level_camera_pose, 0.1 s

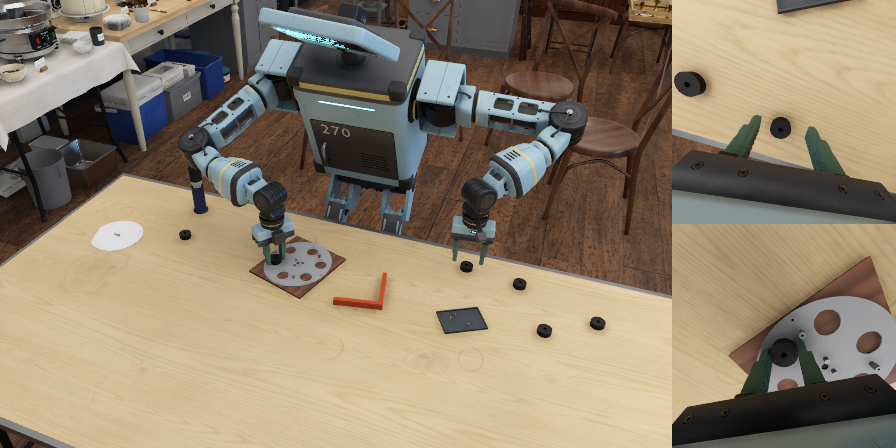R -178 1065 1325, 0 100 1, 86 0 51, 35. L 366 1030 1279, -1 100 0, -97 0 23, 62. Base. Camera 1090, 0 58 81, 100 0 0
R456766581500600501586500551035 L592758570499600500403500523062 B500500500

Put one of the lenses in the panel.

R456767581500600501586500551050 L592758570499600500403500524059
